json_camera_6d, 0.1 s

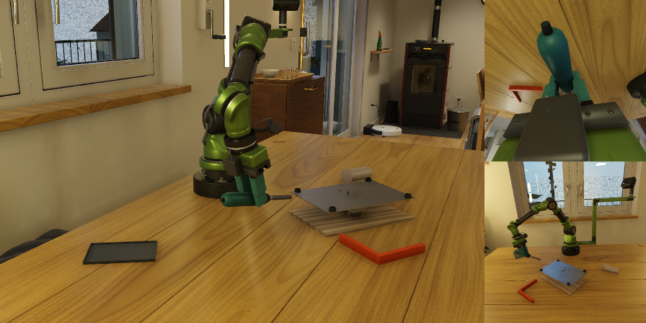R 25 77 1134, 20 87 45, -72 -18 67, 30. Camera 1244, 1 -97 -26
{"arm": {"position": [0.025, 0.077, 1.134], "rotation": [-0.664, 0.455, -0.593, -0.720, -0.177, 0.671], "gripper": 0.030}}

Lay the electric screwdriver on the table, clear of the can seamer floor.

{"arm": {"position": [0.006, 0.107, 1.135], "rotation": [-0.616, 0.568, -0.545, -0.738, -0.175, 0.652], "gripper": 0.001}}
